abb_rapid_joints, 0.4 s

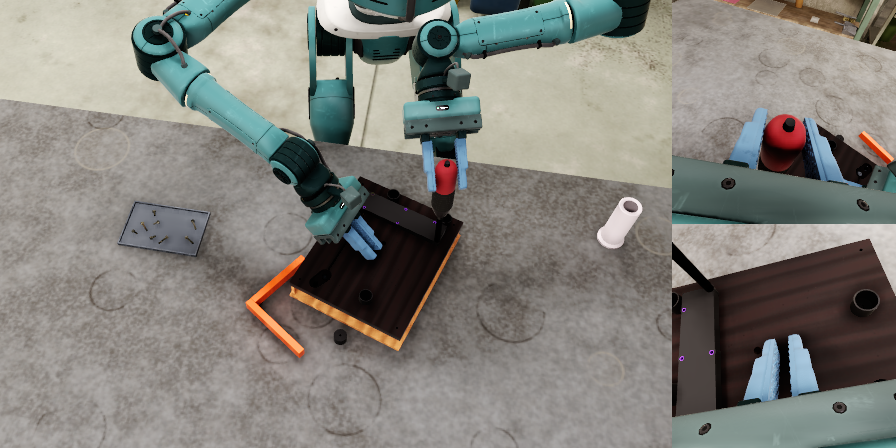R joints 87 47 -98 94 -85 36 -12, 568 -118 826, 39 57 -72, 82 -57 0, 11. L joints 105 14 -94 99 -137 83 84, 576 -14 1014, 87 -1 -49, -5 -99 -9, 34. Torso joints 274. Base. Camera 1154 -239 1830, -54 6 -84, 10 100 0
T_ROB_R: MoveAbsJ [86.5,46.8,-98.5,94.4,-85.2,36.0,-12.0], vmax, fine, tool0;
T_ROB_R: g_MoveTo 11.5;
T_ROB_L: MoveAbsJ [104.7,13.6,-94.4,99.0,-137.4,82.7,84.0], vmax, fine, tool0;
T_ROB_L: g_MoveTo 33.9;
Set_torso [274.2];
Set_base [0.0,0.0,0.0];

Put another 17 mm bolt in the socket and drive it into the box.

T_ROB_R: MoveAbsJ [85.8,45.7,-99.1,93.1,-85.4,36.0,-12.1], vmax, fine, tool0;
T_ROB_R: g_MoveTo 11.4;
T_ROB_L: MoveAbsJ [104.9,13.3,-94.6,98.4,-136.8,82.9,83.0], vmax, fine, tool0;
T_ROB_L: g_MoveTo 9.8;
Set_base [-0.1,0.0,0.0];
